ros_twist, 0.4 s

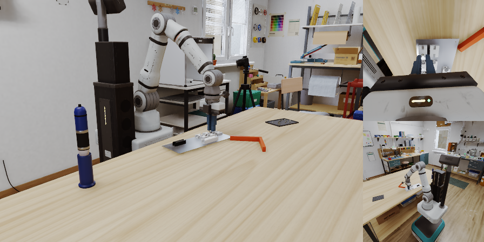R 52 -423 796, 0 0 -100, -12 -99 0, 11. Base. Camera -979 -1077 1147, 75 61 -25, 63 -78 0

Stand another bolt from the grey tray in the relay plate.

twist: {linear: {x: 0.089, y: -0.029, z: 0.044}, angular: {x: 0.06, y: -0.09, z: 0.17}}
gripper: {position: 0.011}
cmd_vel: {linear: {x: 0.000, y: 0.000}, angular: {z: 0.000}}
